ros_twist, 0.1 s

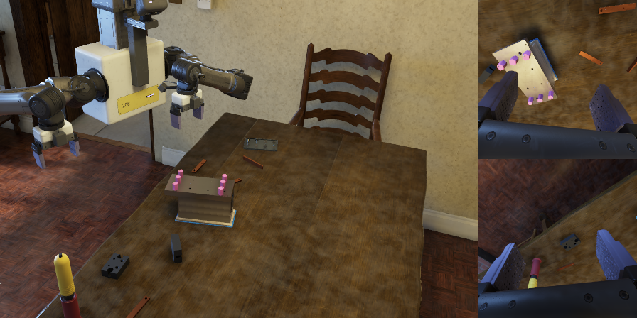R 339 -512 305, 0 2 -100, 10 99 2, 94. L 441 -80 309, 0 0 -100, 0 100 0, 94. Base. Camera 1512 -1136 1046, -54 67 -51, 77 64 4

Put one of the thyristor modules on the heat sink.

right_twist: {linear: {x: 0.071, y: 0.000, z: -0.060}, angular: {x: 0.23, y: 0.02, z: -1.03}}
right_gripper: {position: 0.094}
left_twist: {linear: {x: 0.000, y: 0.000, z: 0.000}, angular: {x: 0.00, y: 0.00, z: 0.00}}
left_gripper: {position: 0.094}
cmd_vel: {linear: {x: 0.000, y: 0.000}, angular: {z: 0.00}}
